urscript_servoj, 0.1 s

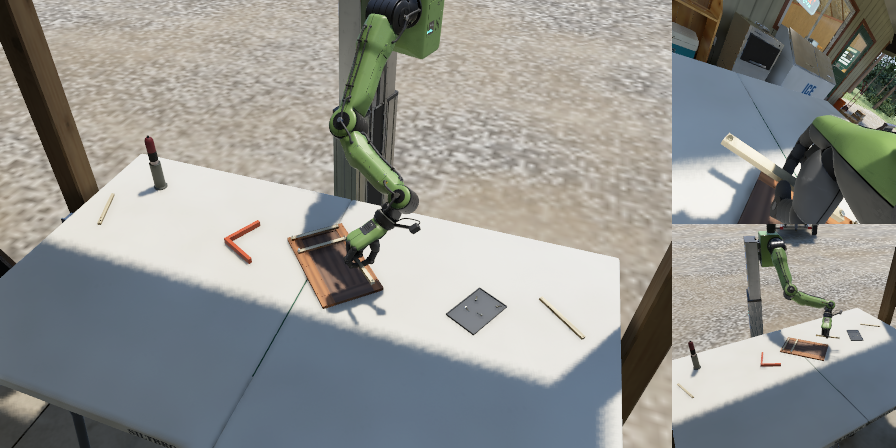R joints 4 45 67 -88 109, 323 -642 115, -5 -18 -98, -48 -86 18, 1, tips 18 35 106, 19 56 108, 6 44 64, -10 42 57. Torso joints 820. Base. Camera 954 -1530 1197, -47 60 -65, 79 62 -1
servoj([0.0628, 0.7920, 1.1684, -1.5437, 1.9067])
rq_move(253)
set_thumb([0.018, 0.035, 0.106])
set_index([0.019, 0.056, 0.108])
set_middle([0.006, 0.044, 0.064])
set_ring([-0.010, 0.042, 0.057])
set_torso([0.820])
set_base([0.000, 0.000, 0.0000])

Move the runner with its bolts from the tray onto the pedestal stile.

servoj([0.0649, 0.7905, 1.1667, -1.5442, 1.9054])
rq_move(255)
set_thumb([0.019, 0.038, 0.105])
set_index([0.020, 0.053, 0.106])
set_ring([-0.010, 0.042, 0.058])
set_base([-0.010, 0.000, -0.0011])
